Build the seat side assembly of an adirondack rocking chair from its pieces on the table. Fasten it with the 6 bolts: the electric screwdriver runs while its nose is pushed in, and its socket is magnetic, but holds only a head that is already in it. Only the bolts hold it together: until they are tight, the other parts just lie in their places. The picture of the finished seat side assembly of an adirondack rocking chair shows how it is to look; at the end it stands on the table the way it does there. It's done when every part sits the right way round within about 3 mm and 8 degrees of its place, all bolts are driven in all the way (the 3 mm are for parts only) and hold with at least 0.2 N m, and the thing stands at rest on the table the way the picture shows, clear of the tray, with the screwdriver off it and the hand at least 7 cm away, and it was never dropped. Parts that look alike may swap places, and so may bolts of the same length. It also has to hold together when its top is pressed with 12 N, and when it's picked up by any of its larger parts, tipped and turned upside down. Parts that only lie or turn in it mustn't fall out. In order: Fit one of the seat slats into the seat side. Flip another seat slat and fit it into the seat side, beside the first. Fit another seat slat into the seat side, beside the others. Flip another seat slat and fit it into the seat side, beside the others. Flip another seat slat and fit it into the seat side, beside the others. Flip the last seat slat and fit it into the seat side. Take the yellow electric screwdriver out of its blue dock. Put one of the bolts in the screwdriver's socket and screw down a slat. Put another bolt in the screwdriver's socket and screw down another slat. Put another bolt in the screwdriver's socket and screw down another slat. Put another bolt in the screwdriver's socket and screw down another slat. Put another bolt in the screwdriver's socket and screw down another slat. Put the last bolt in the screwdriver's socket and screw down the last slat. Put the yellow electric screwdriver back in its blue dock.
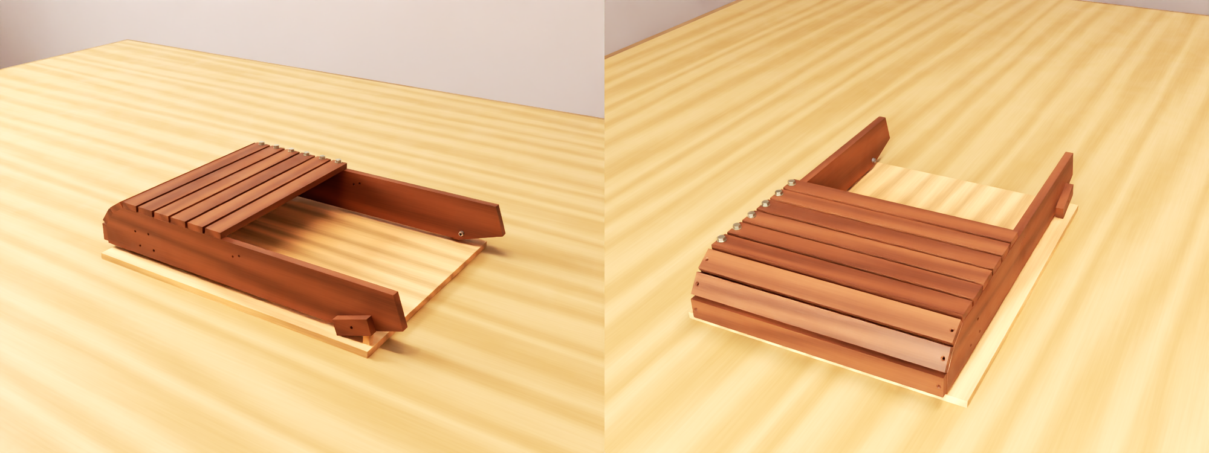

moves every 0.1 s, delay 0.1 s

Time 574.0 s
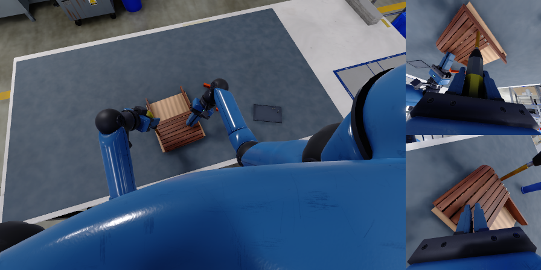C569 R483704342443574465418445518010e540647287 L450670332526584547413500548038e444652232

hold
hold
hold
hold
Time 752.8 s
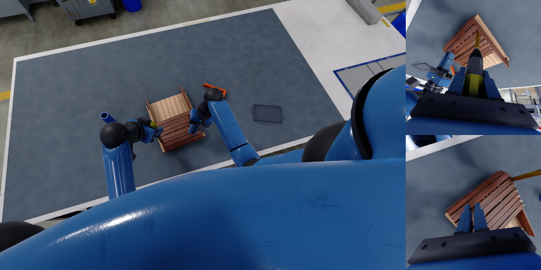C569 R486705332460588476409459504010e542651273 L454671323526584547412500548038e445651222

L500503500
hold
hold
hold
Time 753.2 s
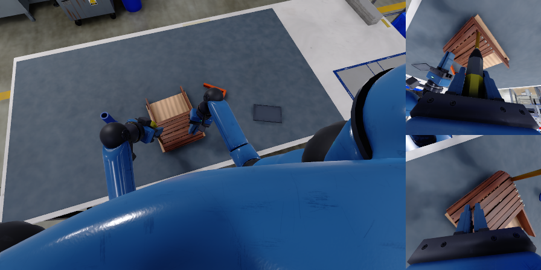C569 R486705332460588476409459504010e542651273 L454671323526584548412500548038e445651221

hold
hold
hold
hold
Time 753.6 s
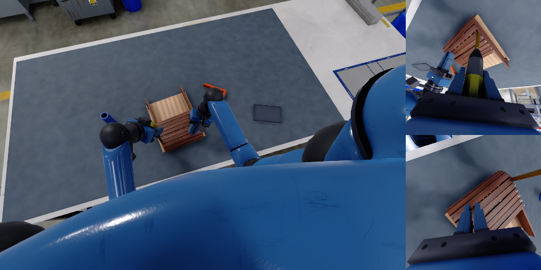C569 R486705332460588476409459504010e542651273 L454671323526584548412500548038e445651221

hold
hold
hold
hold
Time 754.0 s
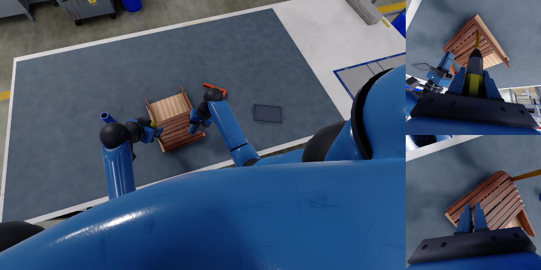C569 R486705332460588476409459504010e542651273 L454671323526584548412500548038e445651221

hold
hold
hold
hold
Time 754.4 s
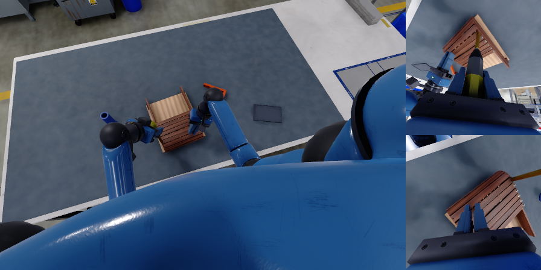C569 R486705332460588476409459504010e542651273 L454671323526584548412500548038e445651221

hold
hold
L500501501
L500499500
